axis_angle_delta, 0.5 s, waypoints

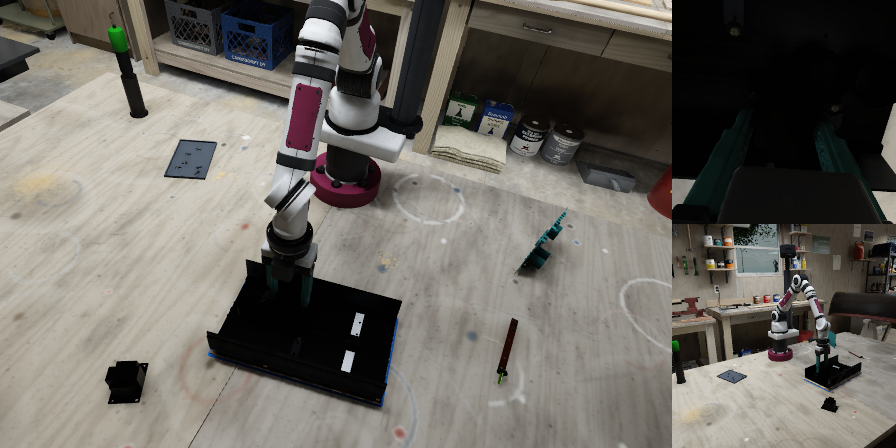R 374 31 802, 0 0 -100, 10 -99 0, 48. Camera 760 214 1432, -67 -20 -72, -36 93 8

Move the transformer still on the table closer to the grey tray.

position: 0.2 -0.1 4.2; rotation: -0.41 -0.21 0.89 1.1
